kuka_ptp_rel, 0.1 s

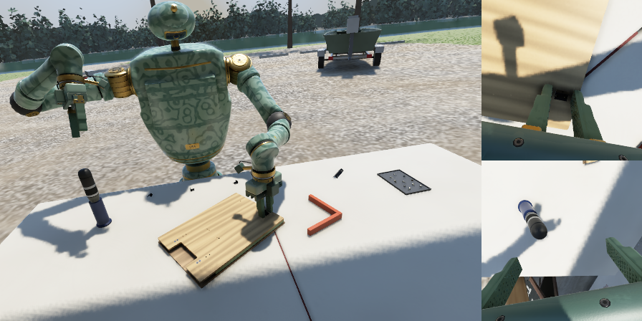R joints 87 67 -50 133 130 -129 -18, 439 -290 323, 42 0 -91, 75 56 35, 110. L joints 58 22 -44 72 88 -123 105, 577 217 33, 0 0 -100, -55 84 0, 25. Torso joints 280. Base. Camera 1225 80 534, -89 10 -44, 16 98 -9

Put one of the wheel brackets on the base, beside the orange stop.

L: PTP_REL {A1 0.15, A2 0.08, A3 -0.01, A4 0.23, A5 0.38, A6 -0.40, A7 0.37}
L: GRIP(25.3)
